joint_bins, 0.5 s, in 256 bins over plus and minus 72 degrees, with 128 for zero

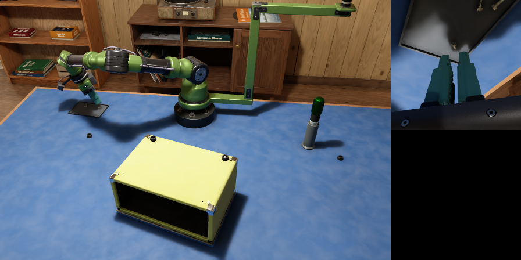R joints 46 67 -70 86 16 98 86, -10 -425 46, -19 29 -94, -83 -55 0, 11. Camera 1140 166 814, -78 -11 -61, -13 99 -1

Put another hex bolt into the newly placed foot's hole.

128 130 129 129 131 126 129 30
